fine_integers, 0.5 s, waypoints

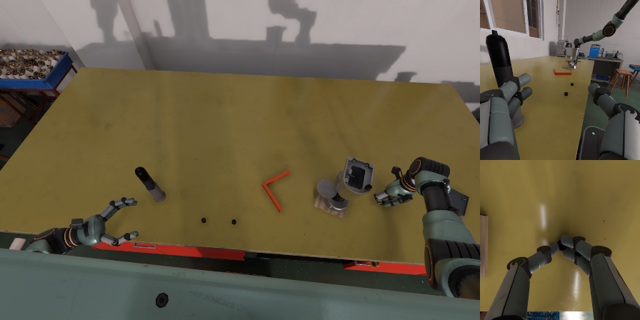R 484 -513 20, 0 0 -100, 8 -100 0, 4, tips 0 -10 145, 12 9 147, -12 12 147. L 296 363 141, 42 -91 3, -91 -42 0, 89, tips 0 54 146, 12 -53 147, -12 -52 147. Base. Camera 122 7 799, 54 5 -84, 10 -100 0
48410,-51274,1953,-31392,-1197,-60,386,0,-1036,14534,1151,941,14657,-1151,1178,14691,29582,36305,14135,14943,-9607,15333,8903,0,5373,14595,1151,-5256,14683,-1151,-5224,14694,0,0,0

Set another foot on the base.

48410,-51197,4178,-31385,-1208,-55,0,0,-527,14328,1151,578,14552,-1152,728,14491,29592,36287,14143,14949,-9621,15325,8956,0,5397,14592,1152,-5292,14680,-1151,-5260,14692,0,2,-1
